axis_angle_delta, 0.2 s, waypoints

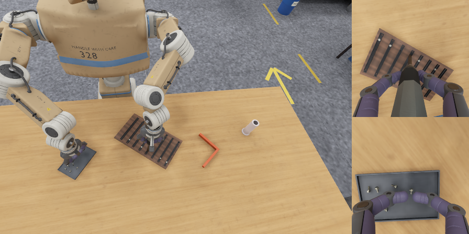R 463 -181 774, -8 -9 -99, -73 68 0, 6, tips 0 -11 130, 0 11 131. L 497 153 902, -4 -9 -100, -16 -98 9, 23, tips 0 19 145, 0 -21 146. Base. Camera 785 117 1637, -46 21 -86, 20 97 12

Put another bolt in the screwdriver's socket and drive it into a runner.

right position: 0.0 0.1 0.0; gripper: 0.6; thumb: 0.0 0.0 0.0; index: 0.0 0.0 0.0
left position: 0.2 1.6 -0.4; rotation: -0.99 0.11 0.00 7.0; gripper: 0.8; thumb: 0.0 -2.3 -1.1; index: 0.0 3.4 -1.6
